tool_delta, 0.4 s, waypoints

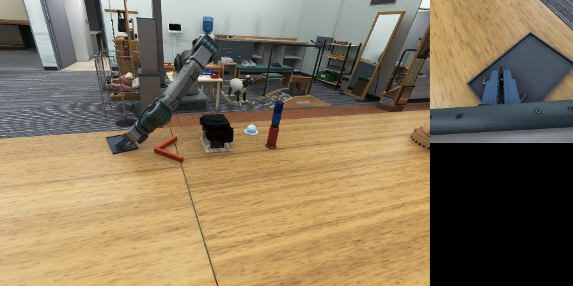R -352 439 776, -76 64 9, 11 -1 99, 6. Base. Camera 458, 3 47 88, 100 -6 0

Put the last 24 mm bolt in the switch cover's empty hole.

R505498466501500501497 B500500501
